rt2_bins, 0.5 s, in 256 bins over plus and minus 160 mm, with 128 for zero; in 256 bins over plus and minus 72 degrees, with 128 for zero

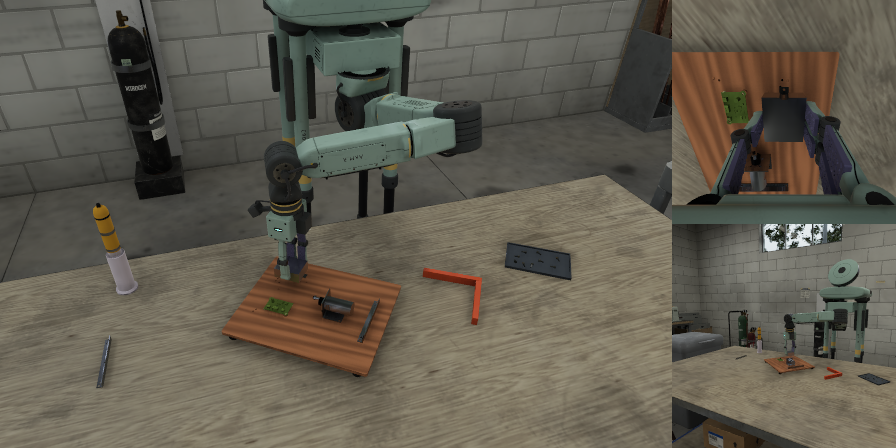R 566 -274 83, 0 0 -100, -80 60 0, 48. Base. Camera 1390 -403 779, -78 22 -58, 28 96 -1

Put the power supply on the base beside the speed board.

0 129 127 125 128 128 128 173 128 128 128
